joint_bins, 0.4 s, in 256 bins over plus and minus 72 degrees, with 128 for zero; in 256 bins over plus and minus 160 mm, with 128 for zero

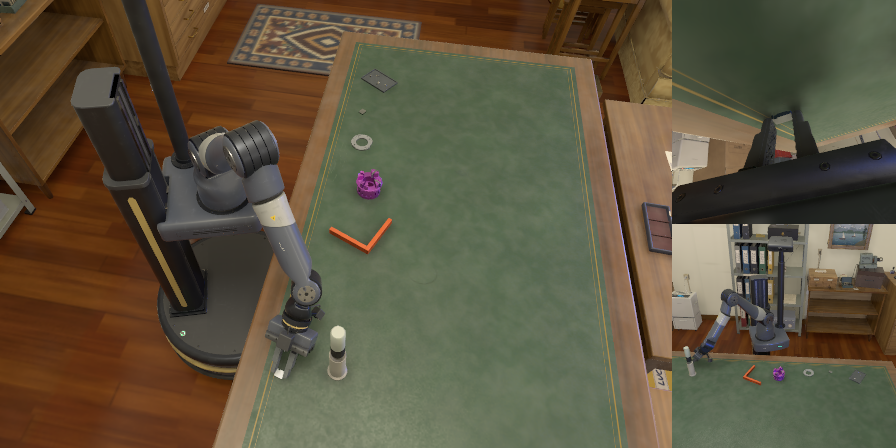R joints 64 54 87 -67 37 114, 187 -540 16, -36 -53 -77, 84 -55 0, 22. Torso joints 430. Base. Camera 256 -999 1205, 8 59 -80, 99 -13 0

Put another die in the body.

124 119 132 141 134 114 0 128 128 128 128
